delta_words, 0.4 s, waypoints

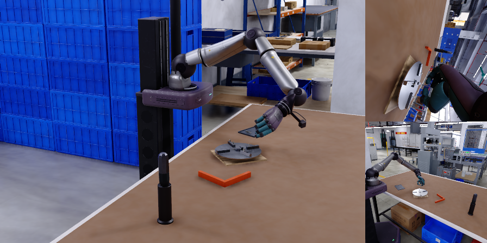R 272 600 1805, -81 56 17, -19 3 -98, 3, tips 17 34 106, 18 61 108, 6 43 74, -10 40 66, -21 39 59. Base. Camera 682, 0 29 96, 100 1 0

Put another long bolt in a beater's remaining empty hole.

R right 5 up 9 away 39 tipaway 25 ccw 11 tipleft 7t500500500i500499500m500500500r500500500l500500499 B500500500
